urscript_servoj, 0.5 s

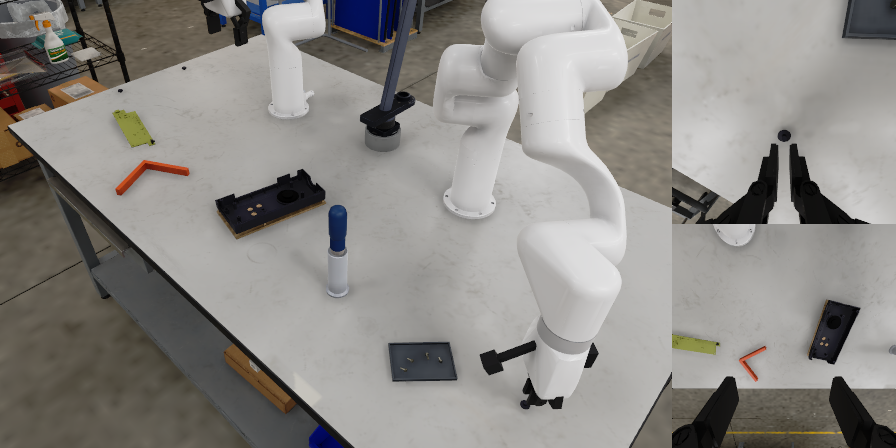R joints 61 -34 -23 122 -13 89 -139, 346 -183 361, 0 0 -100, 0 100 0, 89. L joints -33 28 -12 111 9 42 -93, 448 709 51, 0 0 -100, -68 -73 0, 11. Camera 1011 800 818, -54 -52 -66, -70 72 0
servoj([1.0618, -0.5863, -0.4099, 2.1367, -0.2225, 1.5522, -2.4230]) # right
rq_move(0) # right
servoj([-0.5744, 0.4904, -0.2135, 1.9395, 0.1539, 0.7274, -1.6301]) # left
rq_move(222) # left

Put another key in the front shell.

servoj([-0.5690, 0.4938, -0.2111, 1.9458, 0.1546, 0.7175, -1.6240]) # left
